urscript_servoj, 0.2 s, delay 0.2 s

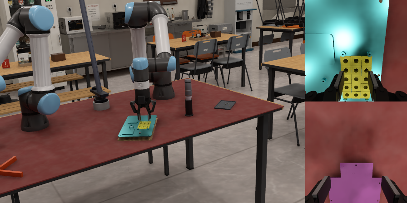R joints -72 -5 139 129 94 158, 269 -689 822, -10 7 -99, 77 64 -3, 81. L joints 28 19 112 131 90 172, 469 49 827, 0 0 -100, 59 80 0, 40. Camera 1955 -729 1427, -83 47 -30, 50 86 -6
servoj([-1.2561, -0.0789, 2.4309, 2.2522, 1.6407, 2.7636]) # right
rq_move(15) # right
servoj([0.4902, 0.3342, 1.9533, 2.2882, 1.5651, 2.9954]) # left
rq_move(135) # left

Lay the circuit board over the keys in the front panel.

servoj([0.4912, 0.2848, 1.9162, 2.1963, 1.5648, 2.9963]) # left
rq_move(29) # left
